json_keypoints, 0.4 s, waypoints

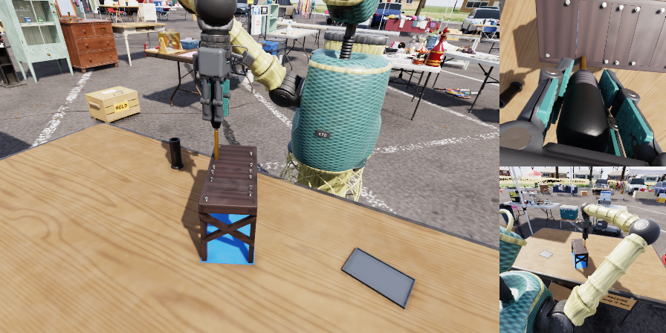R 705 -187 325, 1 -1 -100, 97 24 0, 33. Base. Camera 1244 162 564, -77 -36 -53, -45 89 5
{"arm": {"points": [704.3, -185.3, 445.4, 679.2, -193.0, 325.3, 730.8, -180.4, 325.5]}, "base": [0.0, 0.0, 0.000]}

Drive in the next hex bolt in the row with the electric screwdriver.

{"arm": {"points": [705.3, -185.4, 445.1, 684.5, -191.4, 325.1, 726.6, -181.1, 325.1]}, "base": [0.0, 0.1, 0.000]}
